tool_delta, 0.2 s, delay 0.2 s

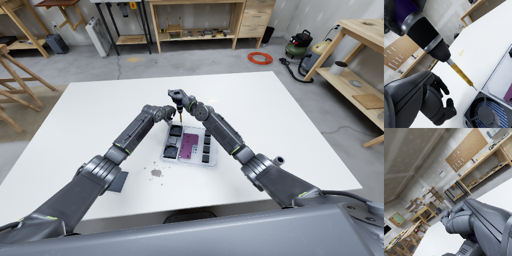R -117 429 492, -99 9 7, 7 -1 100, 0, tips 29 55 85, 17 34 55, 4 31 58, -7 25 56, -18 24 54. L -111 606 509, 7 99 16, -41 17 -89, 3, tips 15 -28 90, 15 -51 92, 5 -37 62, -8 -34 55, -18 -33 50. Base. Head -6 54. Camera 1453, 0 81 59, 100 0 0

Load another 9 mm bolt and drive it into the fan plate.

R489503501498499502500t499501500i499506493m500508487r499510487l499510485 L500500509500500499499t500499500i500501500m500500500r500500500l500500500 B500500500 E500500
